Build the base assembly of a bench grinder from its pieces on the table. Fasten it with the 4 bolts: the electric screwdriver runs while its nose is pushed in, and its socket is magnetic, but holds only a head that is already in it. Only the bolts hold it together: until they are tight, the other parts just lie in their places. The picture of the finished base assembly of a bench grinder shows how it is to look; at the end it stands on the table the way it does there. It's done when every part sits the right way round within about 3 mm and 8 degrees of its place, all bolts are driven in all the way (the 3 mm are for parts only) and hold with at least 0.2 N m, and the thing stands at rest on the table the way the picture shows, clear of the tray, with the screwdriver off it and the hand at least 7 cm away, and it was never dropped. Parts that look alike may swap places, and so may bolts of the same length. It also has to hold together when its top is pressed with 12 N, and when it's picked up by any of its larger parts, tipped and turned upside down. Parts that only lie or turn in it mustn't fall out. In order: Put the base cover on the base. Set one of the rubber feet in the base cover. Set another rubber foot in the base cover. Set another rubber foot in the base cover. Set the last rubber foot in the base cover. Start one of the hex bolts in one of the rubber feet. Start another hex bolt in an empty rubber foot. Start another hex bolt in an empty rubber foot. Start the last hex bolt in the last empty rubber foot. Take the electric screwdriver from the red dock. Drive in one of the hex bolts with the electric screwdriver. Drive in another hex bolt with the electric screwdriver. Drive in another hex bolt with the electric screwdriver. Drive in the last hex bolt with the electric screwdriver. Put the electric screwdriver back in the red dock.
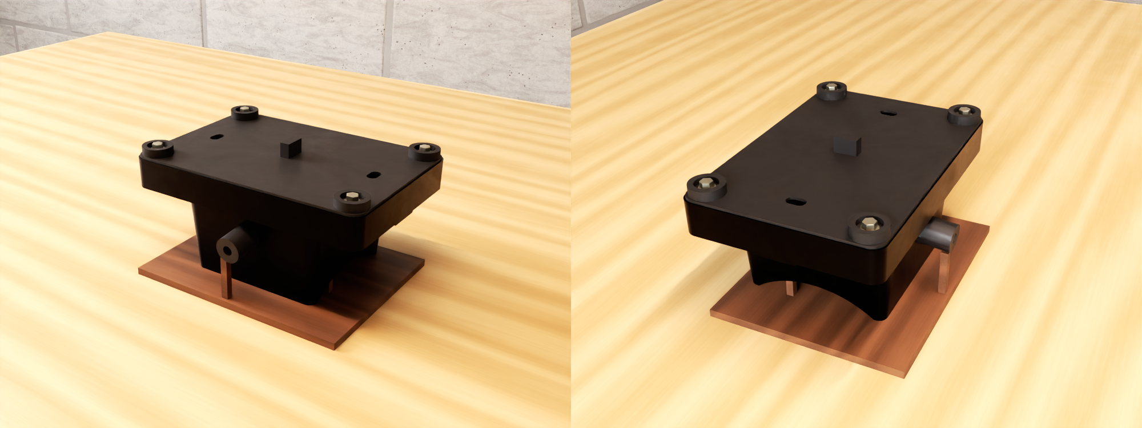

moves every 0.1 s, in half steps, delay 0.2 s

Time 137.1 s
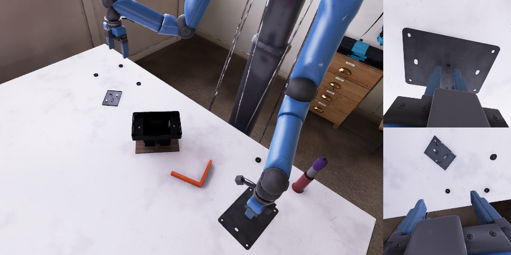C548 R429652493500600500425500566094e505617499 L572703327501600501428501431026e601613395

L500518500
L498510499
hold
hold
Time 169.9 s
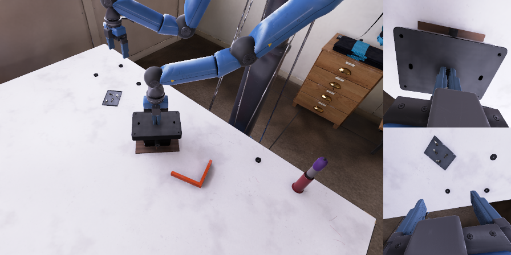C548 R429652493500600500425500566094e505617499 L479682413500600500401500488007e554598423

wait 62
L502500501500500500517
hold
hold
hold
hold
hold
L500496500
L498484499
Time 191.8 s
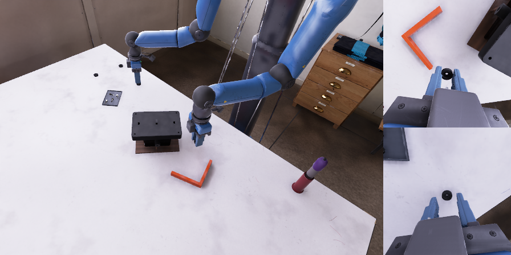C548 R444701507500600500480500598040e521621502 L517678391501600499462502592024e591618421

L438468546500518500500
L452480540500512500500
L474500523502506501500
L490508508501504503500
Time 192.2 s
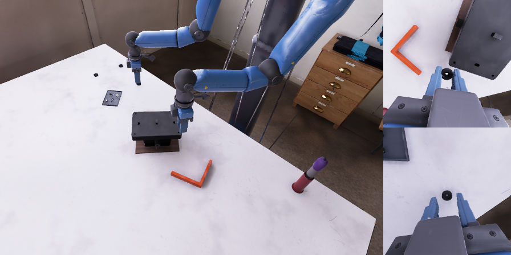C548 R444701507501600500480500598040e521621502 L504672400501600499473501596024e581615421

L497506501
L500502500
hold
hold
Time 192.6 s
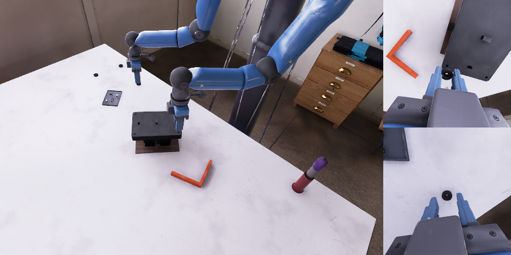C548 R444701507500600500480500598040e521621502 L503673401500600499475501597024e580614421

hold
hold
hold
hold
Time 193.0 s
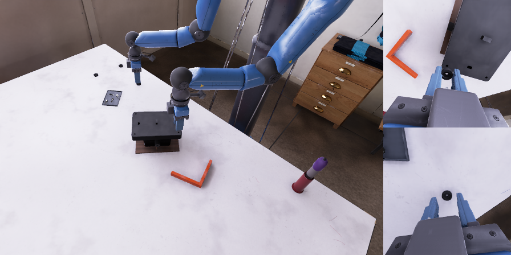C548 R444701507501600500480500598040e521621502 L503673401500600499475501597024e580614421

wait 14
L502508501
L502518501
L502528501
L502536501
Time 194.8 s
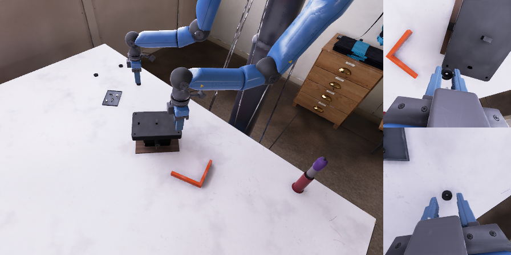C548 R444701507501600500480500598040e521621502 L503675402500600499475501597024e580614421

L502532501
L500522500
L499512502
hold
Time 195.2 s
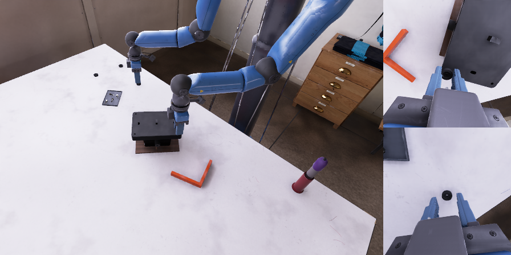C548 R444701507501600500480500598040e521621502 L503682402500600499475501597024e580614421

hold
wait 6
L500500500500500500515
R503504499 L500500500500500500511
R503512499
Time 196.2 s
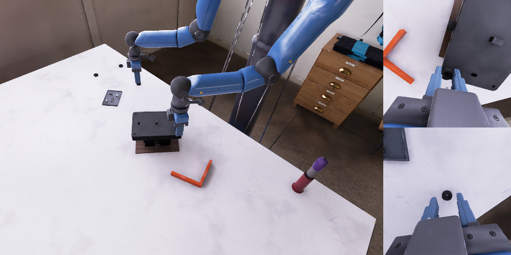C548 R444701507501600500480500598040e521621502 L503683402500600499475501597024e580614421

R503520499
R501524498
R501524498
R500520500
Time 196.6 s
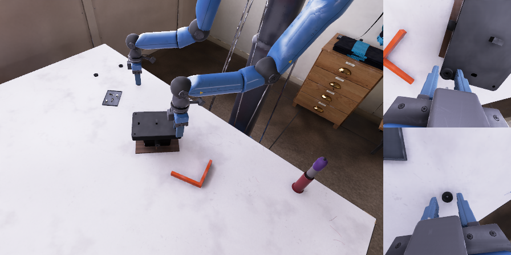C548 R445705506501600500480500598040e520621502 L503683402500600499475501597035e580614421

R502512501
R502504501
hold
R500500500500500500460
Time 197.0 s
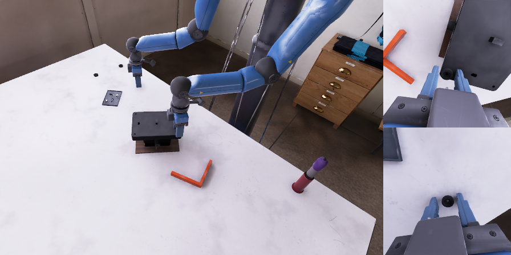C548 R445708506501600500480500598040e519621503 L503683402500600499475501597035e580614421

hold
hold
hold
hold
hold
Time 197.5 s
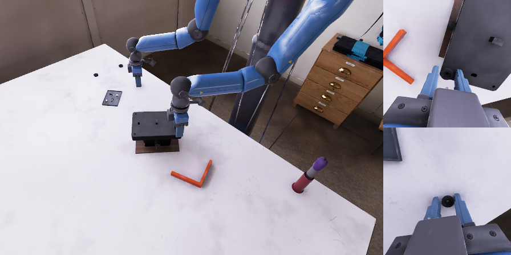C548 R445708506501600500480500598024e519621503 L503683402500600499475501597035e580614421

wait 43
R500498500
R500488500 L503492499
R501476498 L503480499
R496458485500498500500 L500462500
R489446466500492500500 L497444501
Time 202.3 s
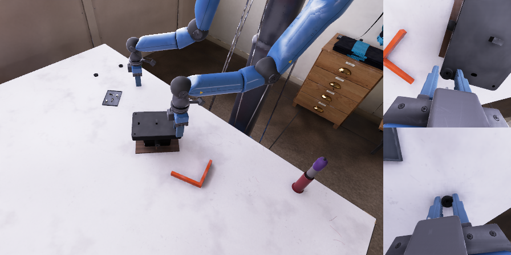C548 R445706506501600500480500598024e520621502 L503681402500600499475501597035e580614421

R482450442500486500500 L498434499
R480462423500484500500 L498436499
R482468413500482500500 L500452500
R486470408498482499500 L500470500
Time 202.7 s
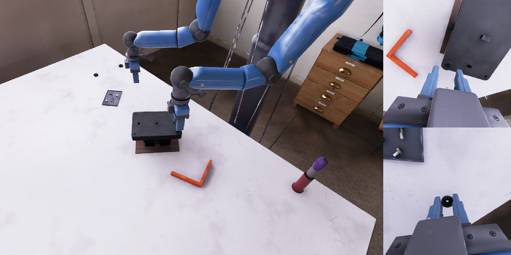C548 R443697499500600500474500597024e521621501 L503671402500600499475501597035e580614421

R492468406498482499500 L501486498
R500466403498482499500
R506468404500482500500
R509468406500482500500
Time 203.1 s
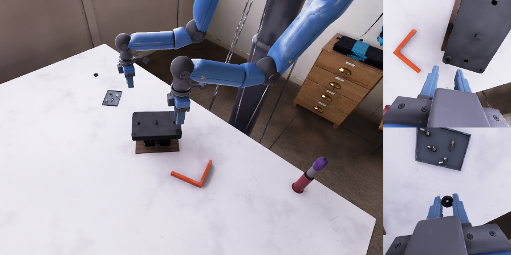C548 R439689476500600501459500591024e516620496 L503663402500600499475501597035e579614421

R515470408498482499500
R519470408498482499500
R527470411498484499500
R530468413498484499500
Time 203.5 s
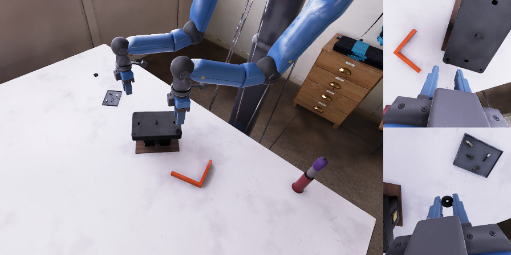C548 R442682455500600501447499585024e513619490 L503663401500600499475501597035e579614421

R535470417500484500500
R539472423500484500500
R538472429498484499500
R537476438498486499500
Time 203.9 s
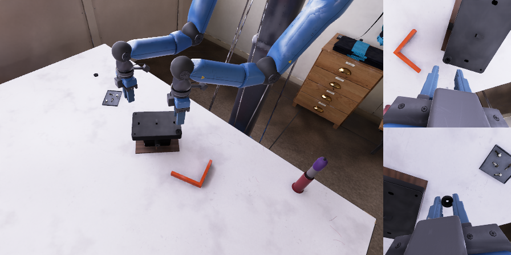C548 R449675436500600501437499578024e513618484 L503663402500600499475501597035e579614421

R525494459498492499500
R511510481500496500500
R503512493
hold
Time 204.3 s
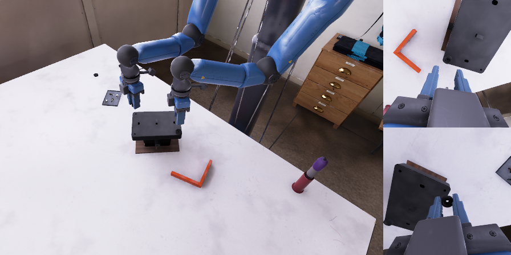C548 R456672425500600500431500572024e513617481 L503663401500600499475501597035e579614421

hold
hold
hold
hold
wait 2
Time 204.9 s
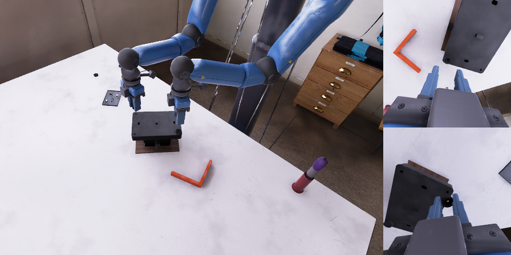C548 R456674425500600501430500572024e513617480 L503663402500600499475501597035e579614421

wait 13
R500504500
R500516500
R498528499
R497536501
R497534501
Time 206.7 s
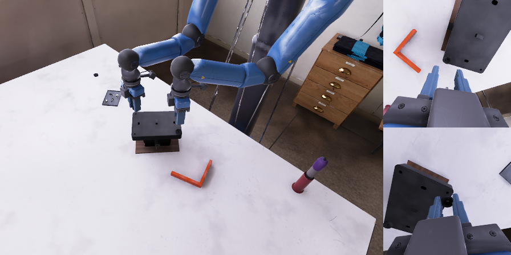C548 R456676424500600501430500572024e513617480 L503663402500600499475501597035e579614421

R500524500
R500514500
R500506500
hold
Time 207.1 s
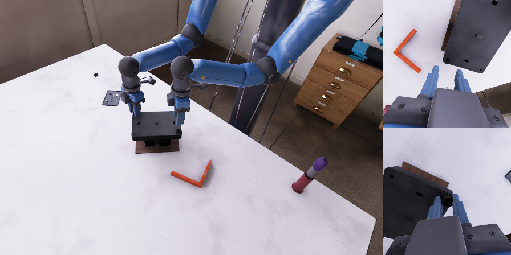C548 R456683424500600501430500572024e513617480 L503663401500600499475501597035e579614421

hold
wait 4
R500502500500500500515
R500502500500500500511
hold
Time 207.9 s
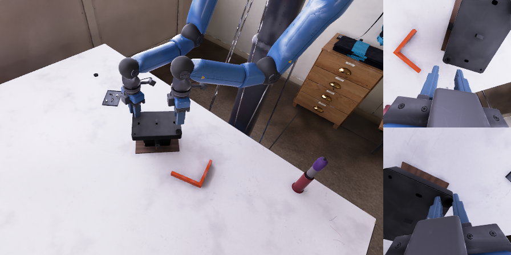C548 R455683424500600500430500572024e513617480 L503663402500600499475501597035e579614421

hold
R500498500
R500490500
R500478500
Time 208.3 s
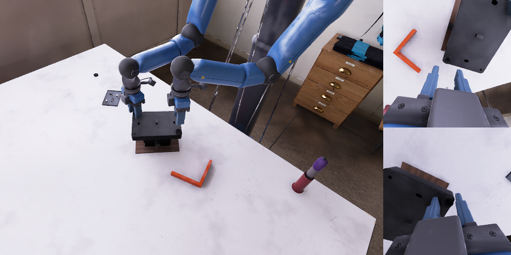C548 R455683424500600500430500572035e513617480 L503663402500600499475501597035e579614421

R500460500
R500452500
R500460500
R502474501
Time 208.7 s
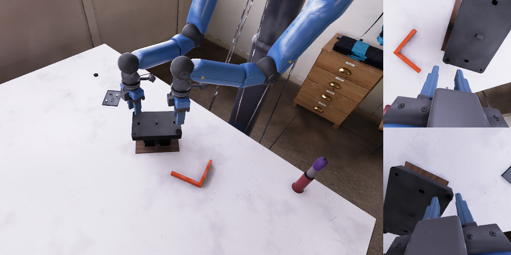C548 R455675424500600500430500572035e513617480 L503663402500600499475501597035e579614421

R502488501
hold
hold
hold
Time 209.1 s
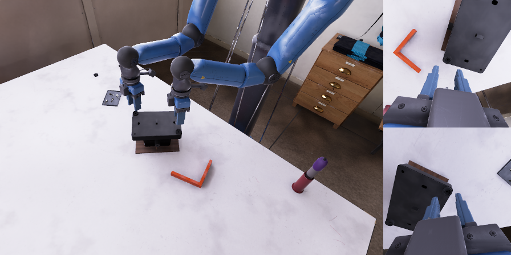C548 R456672425500600500430500572035e513617480 L503663401500600499475501597035e579614421

hold
B500495500
B500485500
R497500503 L498500504 B501473500
B501463500
B501455500
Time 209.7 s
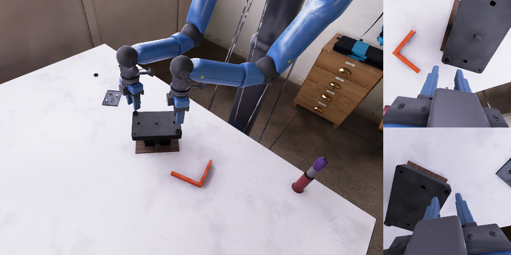C548 R453672427499600501430499572035e508617484 L500663403500600500475500597035e575614425

B501452500
B501453501
B501458501
B500466501
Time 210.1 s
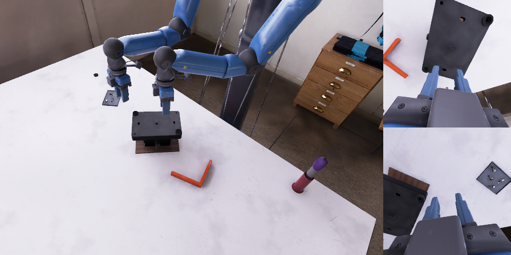C548 R436672441500600500430500572035e492617497 L484663418500600499475501597035e559614438

B500477500
B500490500
hold
hold
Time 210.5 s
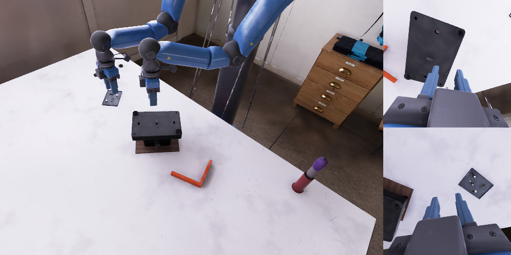C548 R427672449500600500430500572035e485617504 L474663426501600499475501597035e551614445

hold
hold
hold
hold
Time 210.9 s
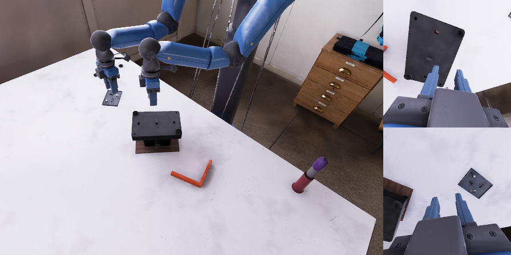C548 R428672448500600501430499572035e484617504 L475663425500600500475500597035e551614445

hold
hold
hold
hold
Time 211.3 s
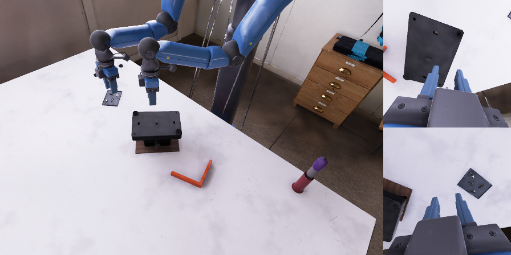C548 R427672449500600500430500572035e484617504 L474663426500600499475501597035e551614445

hold
hold
hold
R493502510500502500505
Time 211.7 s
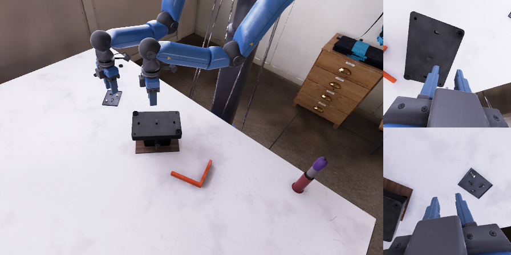C548 R427672448500600501430500572035e484617504 L475663425500600499475501597035e551614445

R484506526500508500500
R477508536500512500500
R474508539500514500500
R468512547500516500500
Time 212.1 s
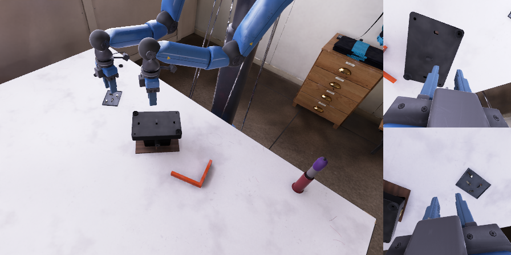C548 R425673452500600500433500574035e484617506 L475663425500600499475501597035e551614445

R461516562500518500500
R459516576500522500500
R461516588500524500500
R463518593502526501500
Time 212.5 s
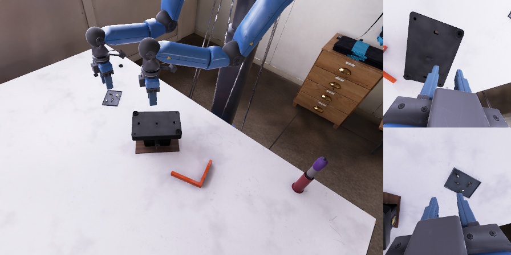C548 R417676464500600500443500582040e483618510 L474663426500600499475501597035e551614445

R465518592502526501500
R471518594502526501500
R480520598502528501500
R485520601500528500500
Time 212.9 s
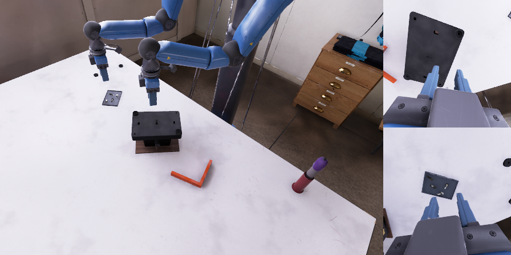C548 R409680484501600500461500592040e482618516 L474663426500600499475501597035e551614445

R487518597499526502500
R492518595501526503500
R499520596502528501500
R503520596502528501500
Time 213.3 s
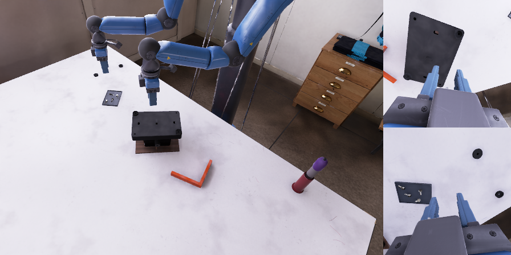C548 R405684506500600500481500598040e484619522 L474663426500600499475501597035e551614445

R509520596502528501500
R518520596500528500500
R527522596501528498500
R529528587503526499500
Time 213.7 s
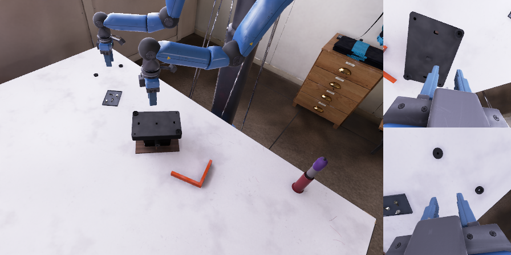C548 R407689528500600500503500600040e486620527 L474663426500600499475501597035e551614445

R525538571502520501500
R516542547502514501500
R506536520
R500522504
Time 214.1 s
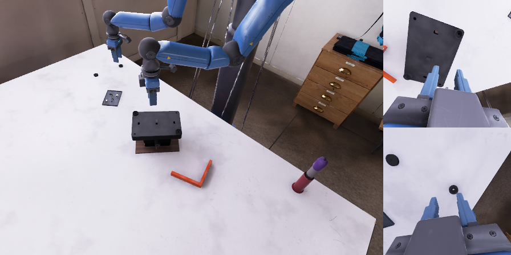C548 R412695544500600500519500598040e489620529 L475663426500600499475501597035e551614445

R501508498500500500500
hold
hold
hold
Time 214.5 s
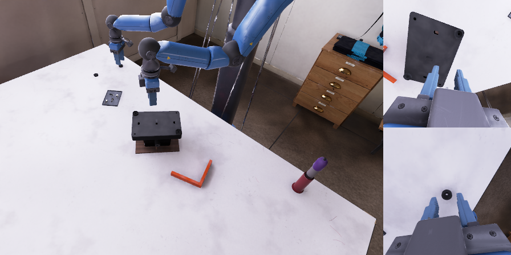C548 R413701546501600500522500598040e488620530 L474663425500600499475501597035e551614445

hold
hold
hold
hold
hold
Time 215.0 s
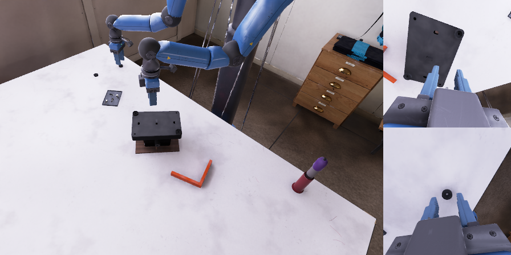C548 R413701546501600500522500598040e488620530 L474663426500600499475501597035e551614445

R500502500
R500510500
R498518499
R500522500
R502524501
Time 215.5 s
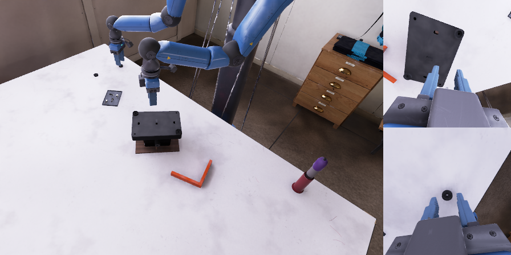C548 R413703546501600500522500598040e487620530 L475663426500600499475501597035e551614445

R502520501
R500514500
hold
hold
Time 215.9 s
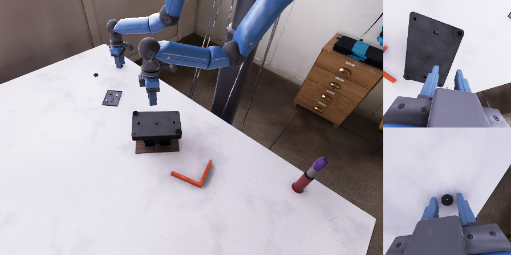C548 R413707546501600500522500598040e485620530 L474663426500600499475501597035e551614445

R500498500499498502460
hold
R500500500500500500500
hold
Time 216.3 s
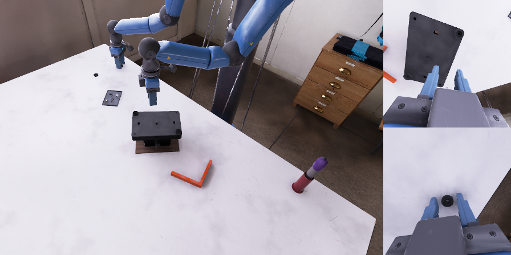C548 R413707546500600500521500598040e486620530 L474663426500600499475501597035e551614445

hold
hold
hold
hold
